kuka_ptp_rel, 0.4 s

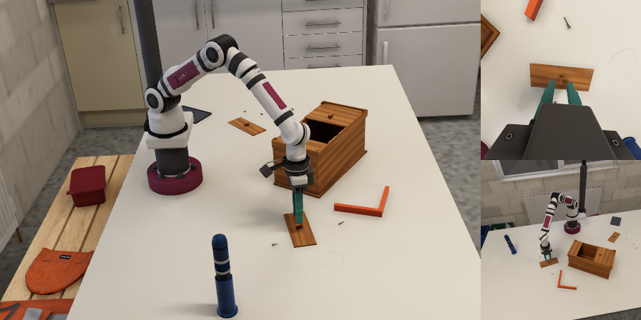R joints 36 48 87 -14 53 -60, 374 -274 47, 0 0 -100, 18 -98 0, 24. Camera 363 -1603 975, -8 87 -49, 100 5 -8

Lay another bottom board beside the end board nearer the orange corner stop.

PTP_REL {A1 -0.07, A2 1.27, A3 -0.29, A4 0.33, A5 -1.16, A6 0.42}
GRIP(20.1)
